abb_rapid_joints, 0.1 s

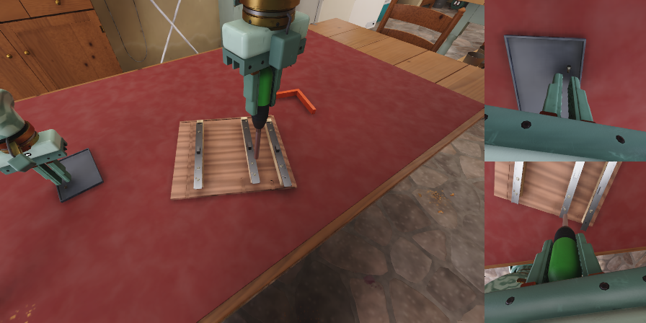R joints 131 24 -94 95 -106 115 3, 514 -81 1000, 1 0 -100, 50 -87 0, 30. L joints 121 55 -123 85 -103 83 -158, 574 392 785, 0 -1 -100, -34 94 0, 10. Torso joints 179. Base. Head -8 50. Camera 218 -10 1205, 64 -9 -77, -13 -99 0
T_ROB_R: MoveAbsJ [131.1,24.4,-94.3,95.3,-105.5,114.5,2.8], vmax, fine, tool0;
T_ROB_R: g_MoveTo 30.0;
T_ROB_L: MoveAbsJ [120.7,55.3,-123.0,85.3,-102.9,82.5,-158.4], vmax, fine, tool0;
T_ROB_L: g_MoveTo 10.0;
Set_torso [179.0];
Set_base [0.0,0.0,0.0];
Set_head [-7.6,50.1];

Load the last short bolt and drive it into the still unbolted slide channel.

T_ROB_R: MoveAbsJ [131.2,24.3,-94.3,95.2,-105.5,114.6,2.8], vmax, fine, tool0;
T_ROB_R: g_MoveTo 20.1;
T_ROB_L: MoveAbsJ [120.6,55.4,-122.9,85.4,-103.0,82.5,-158.1], vmax, fine, tool0;
Set_base [0.0,-0.1,0.0];
Set_head [-7.5,50.1];
